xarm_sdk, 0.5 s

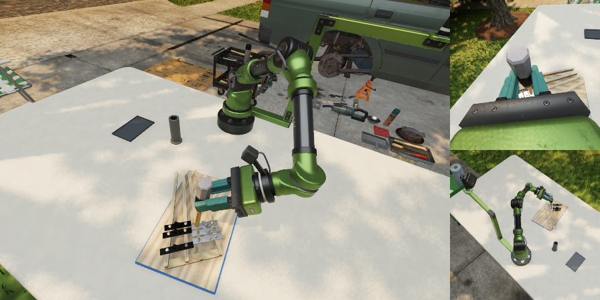R 511 144 173, 41 -81 -41, -88 -47 4, 29. Camera 721 275 562, -66 -29 -69, -47 88 8
arm.set_servo_cartesian([511.3, 144.3, 172.8, 175.1, -65.4, -57.5])
arm.set_gripper_position(266)

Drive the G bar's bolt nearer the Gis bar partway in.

arm.set_servo_cartesian([514.4, 129.7, 170.6, 179.7, -59.9, -61.7])
arm.set_gripper_position(4)
